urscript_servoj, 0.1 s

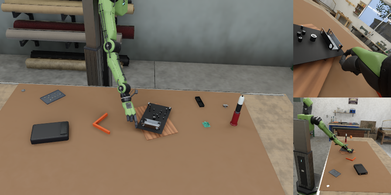R joints 20 34 21 -11 48, 436 -601 772, 9 -10 -99, 63 -77 14, 0, tips 32 78 95, 25 103 122, 5 40 64, -10 38 58. Torso joints 853. Base. Camera 915 -1808 1953, -25 76 -60, 94 34 4
servoj([0.3500, 0.5869, 0.3706, -0.1926, 0.8331])
rq_move(255)
set_thumb([0.032, 0.078, 0.095])
set_index([0.025, 0.103, 0.122])
set_middle([0.005, 0.040, 0.064])
set_ring([-0.010, 0.038, 0.058])
set_torso([0.853])
set_base([0.000, 0.000, 0.0000])

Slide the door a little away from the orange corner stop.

servoj([0.4533, 0.5691, 0.3115, -0.2563, 0.8166])
set_thumb([0.032, 0.078, 0.094])
set_index([0.031, 0.116, 0.117])
set_ring([-0.010, 0.038, 0.059])
set_base([0.000, 0.000, 0.0003])
